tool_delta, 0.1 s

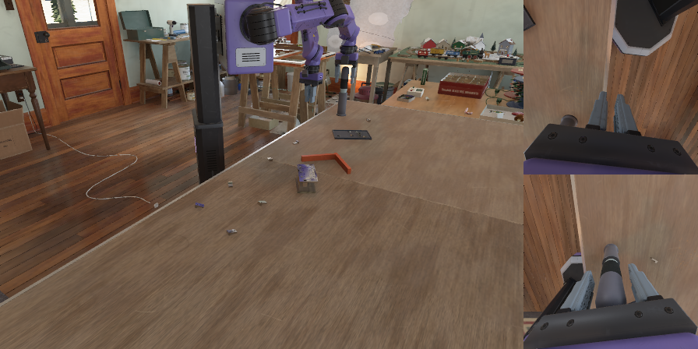R 383 358 1695, 0 100 1, 92 0 -39, 60. L 220 433 1643, 0 100 -1, -80 0 60, 16. Base. Camera 524, 0 45 89, 100 0 0

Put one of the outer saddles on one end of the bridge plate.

R500500466500500500500 L500500500 B500500500
